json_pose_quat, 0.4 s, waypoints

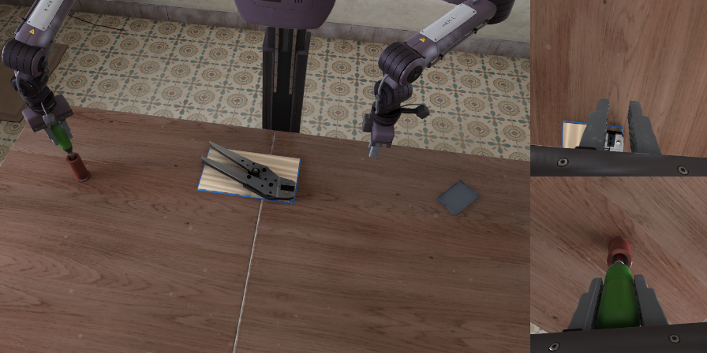R 466 -581 191, 3 3 -100, 71 -71 0, 30. L 429 287 257, 0 0 -100, 100 3 0, 20. Base. Camera 1205 103 1170, -58 -8 -81, -15 99 1
{"right": {"position": [0.466, -0.581, 0.191], "rotation": [0.010, -0.924, -0.382, -0.018], "gripper": 0.030}, "left": {"position": [0.429, 0.287, 0.257], "rotation": [0.002, 0.697, 0.717, 0.002], "gripper": 0.020}, "base": [0.000, 0.000, 0.000]}

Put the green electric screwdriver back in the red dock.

{"right": {"position": [0.467, -0.581, 0.158], "rotation": [0.009, -0.924, -0.382, -0.018], "gripper": 0.000}}
